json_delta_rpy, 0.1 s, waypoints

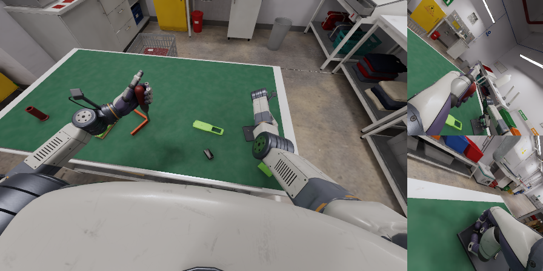R 569 -279 -2, -7 -5 -100, -70 -71 8, 5, tips 17 33 105, 18 62 108, 6 43 74, -9 40 66, -21 39 60. L 451 234 317, 17 -98 0, -98 -17 0, 0, tips 67 -95 79, 21 -47 87, 5 -42 83, -11 -39 78, -30 -53 80. Base. Head 9 60. Camera 115 11 660, 50 7 -87, 15 -99 0

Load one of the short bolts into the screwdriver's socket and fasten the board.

{"right": {"position": {"x": -1.2, "y": -0.3, "z": -3.6}, "rotation": {"roll": 0.2, "pitch": 0.4, "yaw": -0.2}, "grip": 0.03, "thumb": {"thumb_x": 0.7, "thumb_y": 1.9, "thumb_z": 0.2}, "index": {"index_x": 0.5, "index_y": -3.5, "index_z": -1.5}, "middle": {"middle_x": -0.1, "middle_y": 0.1, "middle_z": -0.9}, "ring": {"ring_x": 0.0, "ring_y": 0.0, "ring_z": -1.0}, "little": {"little_x": 0.1, "little_y": 0.0, "little_z": -1.0}}, "left": {"position": {"x": 0.3, "y": -0.4, "z": 0.0}, "rotation": {"roll": 0.4, "pitch": -0.5, "yaw": -0.1}, "thumb": {"thumb_x": -2.7, "thumb_y": -0.7, "thumb_z": 1.2}, "index": {"index_x": 0.1, "index_y": 0.6, "index_z": -5.7}, "middle": {"middle_x": 0.1, "middle_y": 0.1, "middle_z": -4.5}, "ring": {"ring_x": 0.0, "ring_y": 0.0, "ring_z": -3.1}, "little": {"little_x": 0.1, "little_y": -0.3, "little_z": -0.6}}, "base": {"forward": 0.2, "left": 0.2, "turn_left": 0.0}, "head": {"pan": -0.1, "tilt": 0.0}}
